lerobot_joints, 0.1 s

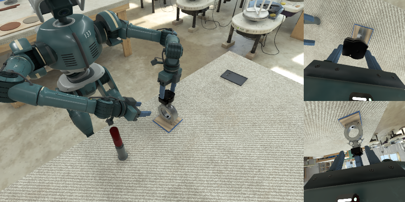R joints 108 17 -125 84 -9 31 -76, 508 76 212, 0 79 -61, -100 1 0, 62. L joints 75 44 -60 91 -94 101 -129, 509 218 219, 3 -18 -98, -12 98 -18, 69. Torso joints 363. Base. Camera 974 -211 836, -56 40 -73, 63 78 -5
{"right_j1.pos": 108.4, "right_j2.pos": 17.3, "right_j3.pos": -124.7, "right_j4.pos": 84.0, "right_j5.pos": -9.4, "right_j6.pos": 30.9, "right_j7.pos": -76.1, "right_grip.pos": 56, "left_j1.pos": 75.0, "left_j2.pos": 43.9, "left_j3.pos": -59.7, "left_j4.pos": 90.9, "left_j5.pos": -94.4, "left_j6.pos": 101.3, "left_j7.pos": -128.8, "left_grip.pos": 62, "t1.pos": 362.8, "forward.pos": 0.0, "left.pos": 0.0, "turn_left.pos": 0.0}

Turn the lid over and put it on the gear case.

{"right_j1.pos": 108.4, "right_j2.pos": 17.2, "right_j3.pos": -124.7, "right_j4.pos": 83.9, "right_j5.pos": -9.4, "right_j6.pos": 30.9, "right_j7.pos": -76.0, "right_grip.pos": 56, "left_j1.pos": 75.4, "left_j2.pos": 43.2, "left_j3.pos": -60.4, "left_j4.pos": 90.8, "left_j5.pos": -95.3, "left_j6.pos": 101.9, "left_j7.pos": -128.0, "left_grip.pos": 57, "t1.pos": 362.7, "forward.pos": 0.0, "left.pos": 0.0, "turn_left.pos": 0.0}
